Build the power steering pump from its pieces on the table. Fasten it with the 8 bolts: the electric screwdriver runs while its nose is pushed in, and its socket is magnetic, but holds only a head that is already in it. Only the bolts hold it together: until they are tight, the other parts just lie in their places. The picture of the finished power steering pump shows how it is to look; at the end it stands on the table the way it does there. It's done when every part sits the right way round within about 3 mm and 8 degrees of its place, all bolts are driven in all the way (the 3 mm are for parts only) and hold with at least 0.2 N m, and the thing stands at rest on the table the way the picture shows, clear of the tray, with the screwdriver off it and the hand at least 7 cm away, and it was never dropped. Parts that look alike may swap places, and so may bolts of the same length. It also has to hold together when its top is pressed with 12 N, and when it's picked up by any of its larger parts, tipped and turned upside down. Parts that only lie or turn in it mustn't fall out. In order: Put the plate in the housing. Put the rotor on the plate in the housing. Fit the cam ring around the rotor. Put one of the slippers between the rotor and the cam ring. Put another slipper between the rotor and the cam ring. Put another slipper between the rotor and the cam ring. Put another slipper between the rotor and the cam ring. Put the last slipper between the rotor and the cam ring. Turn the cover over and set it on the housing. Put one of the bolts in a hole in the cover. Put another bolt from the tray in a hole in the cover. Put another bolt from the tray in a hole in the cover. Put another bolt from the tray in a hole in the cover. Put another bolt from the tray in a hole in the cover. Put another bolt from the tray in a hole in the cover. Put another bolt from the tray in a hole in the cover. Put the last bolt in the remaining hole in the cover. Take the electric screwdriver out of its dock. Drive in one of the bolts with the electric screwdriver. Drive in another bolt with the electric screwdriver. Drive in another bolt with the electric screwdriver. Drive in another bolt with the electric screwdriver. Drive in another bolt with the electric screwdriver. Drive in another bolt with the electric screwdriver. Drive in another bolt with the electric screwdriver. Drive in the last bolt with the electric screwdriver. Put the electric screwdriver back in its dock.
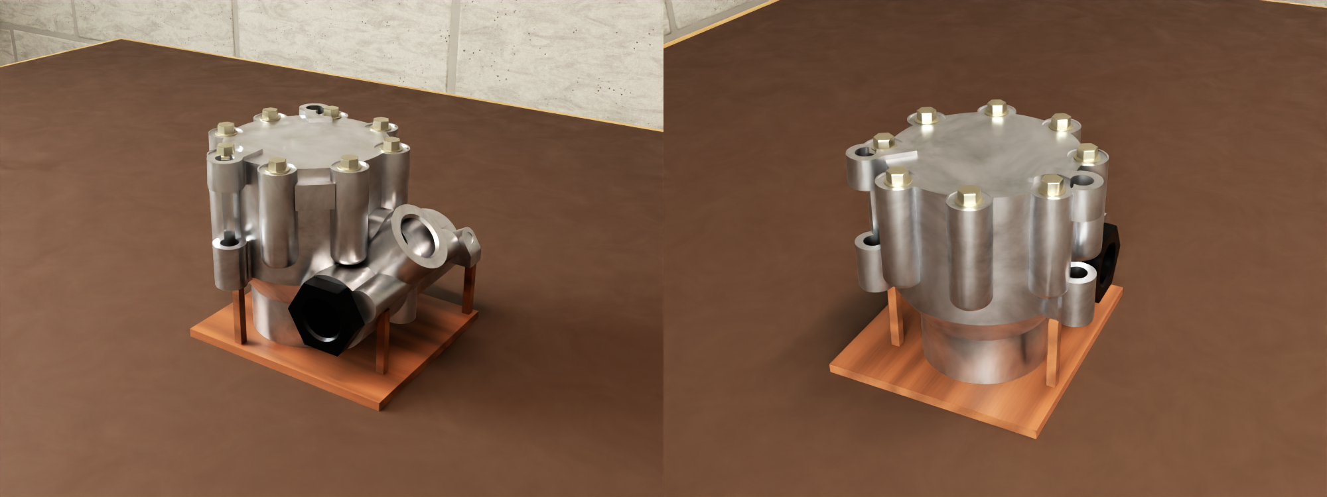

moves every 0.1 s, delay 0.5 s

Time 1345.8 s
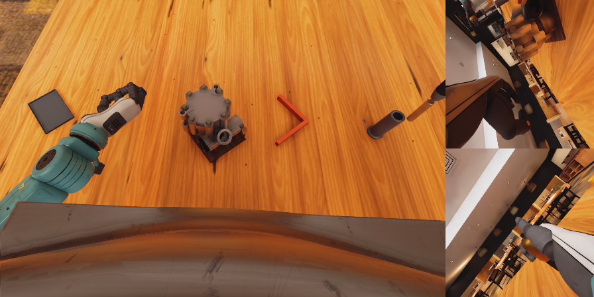C566 R613574336415486551552497585000t566595579i522549588m505543583e605598230 L444602335469522592407513466008t518470607i518436608m507457574e395590224 E503566

Ri500498494m500499493
hold
hold
hold
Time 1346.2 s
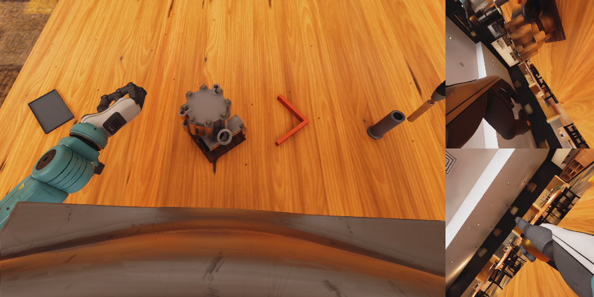C566 R613574336415486551552497585000t566595579i522548588m505543583e605598230 L444602335469522592407513466008t518470607i518436608m507457574e395590224 E503566

hold
R497499499i500498494 L500499500499500500500
R493497499500498499500 L500498501498500499500
R486495498500496499500 L499495503495499498500
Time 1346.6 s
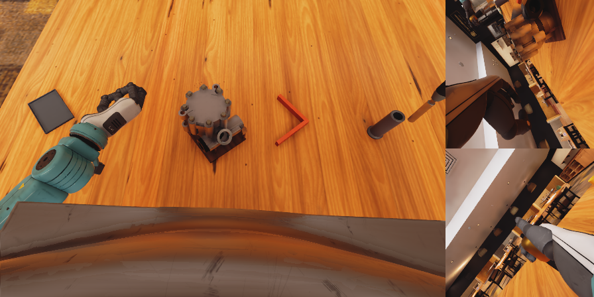C566 R613574336415486551552497585000t566595579i521547588m505542582e605598230 L444602335469522592407513466008t518470607i518436608m507457574e395590224 E503566

R478492497500494500500i500498493 L499493505492498497500
R470490496500492500500e501499495 L499490507488498496500
R462487495501490500500 L499488508485498494500
R456486495501489500500 L498487510483497493500
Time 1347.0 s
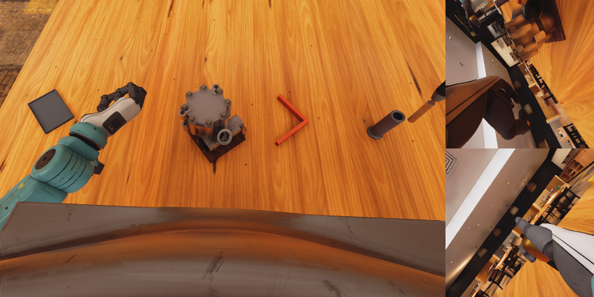C566 R612574335415486551552497585000t566595579i521547588m505542582e605598229 L445602335469523592407513465008t518470607i518436608m507457574e395589225 E503566

R453486494501488500500 L498487511482497493500
R452486493500487500500 L498488512482497493500
R451487493500487500500e503499503 L498488513482497493500
R451488493501487500500m500500493 L498489514482497492500
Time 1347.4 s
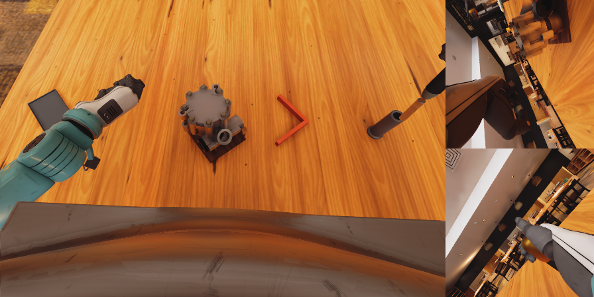C566 R602571334411486543543497590000t566595579i521546587m505541582e605598228 L444599338468537587409513461008t518470607i518436608m507457574e388585233 E503566

R451488494501488500500 L498489515482498492500
R451489495501488500500 L497490515482498492500
R451490495501487500500 L497491515482497491500
R451491494501487500500 L497492516483497491500
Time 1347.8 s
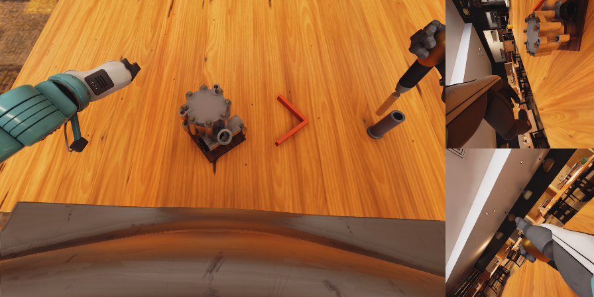C566 R582565331405485526527496596000t566595579i521546587m505541582e604599228 L443595342469560574412511454008t518470607i518436608m507457574e382576249 E503566

R450491494500488500500 L497492516483497491500
R450492494500488500500 L497493516483497491500
R450493494501488500500m500500493 L497493516483497491500
R450494495501488500500 L497493516483497491500
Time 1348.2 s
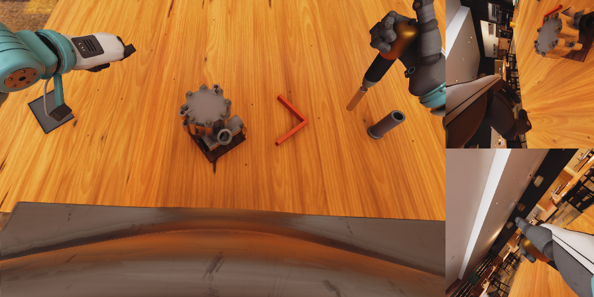C566 R561560328402483508509495599000t566595579i521546587m505541581e604599232 L442591347474580554415508448008t518470607i518436608m507457574e382571262 E503566

R450494495500488501500 L496493516484497491500
R449495494500487500500 L497494514486497492500
R449497494500487500500 L498494512488498493500
R450499494501488500500 L498495509491498495500
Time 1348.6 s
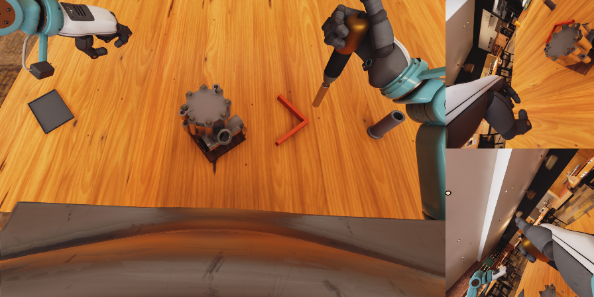C566 R540557324402482490491494599000t566595579i521546587m505541581e602600240 L442589353484594531418505443008t518470607i518436608m507457574e386569273 E503566

R451502495501489500500m501500493 L498497506494498496500
R456505495501490500500 L499499503497499498500
R464507496500492500500
R475509497500494500500m500500493 L500499500500500500500
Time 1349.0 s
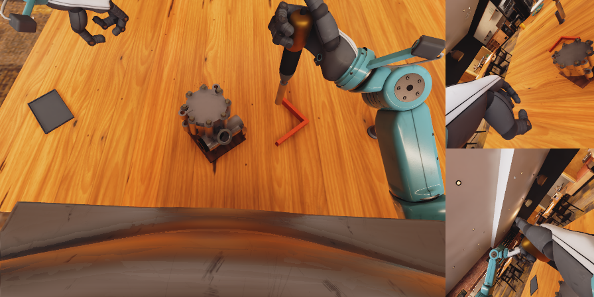C566 R518555321406481472473494596000t566595579i521546587m505540581e596602251 L441586359495600509421501439008t518470607i518436608m507457574e391567283 E503566

R484509498
R491508499500499499500
R496506500
R500503500
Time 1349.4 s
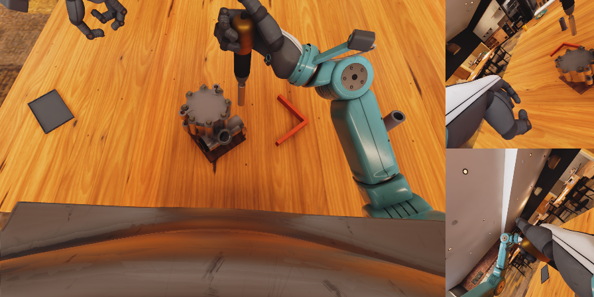C566 R499556318412480457458492590000t566595579i521545587m505540581e585603260 L440585361500600501422500437008t518470607i518436608m507457574e395566288 E503566

R501501500501500500500
hold
hold
hold
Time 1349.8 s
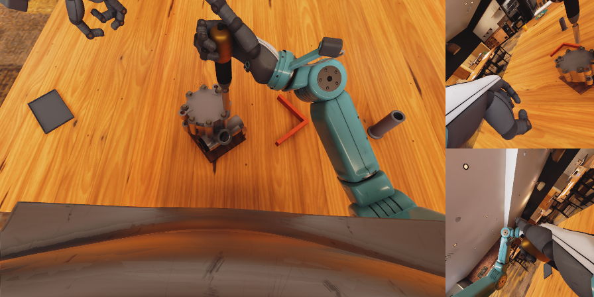C566 R493560317414479453454493588000t566595579i521545587m505540580e579604262 L440585361500600501422500437008t518470607i518436608m507457574e395566288 E503566

hold
hold
hold
hold
